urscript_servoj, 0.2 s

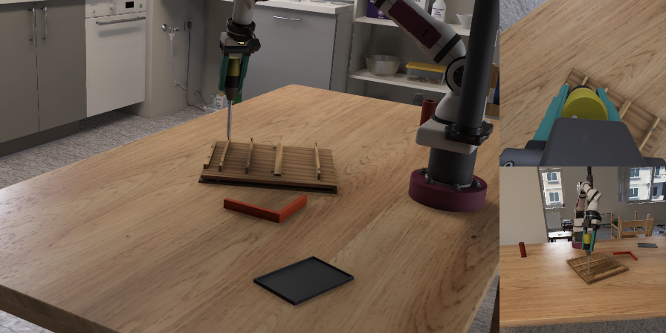R joints -9 48 60 -35 72 34, 567 31 178, 23 -19 -96, -64 -77 0, 38. Camera -309 1556 567, 44 -84 -32, -87 -49 6
servoj([-0.1497, 0.8342, 1.0532, -0.6025, 1.2511, 0.5937])
rq_move(135)

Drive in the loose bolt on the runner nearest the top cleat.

servoj([-0.1498, 0.8323, 1.0670, -0.5984, 1.2366, 0.6021])
rq_move(167)
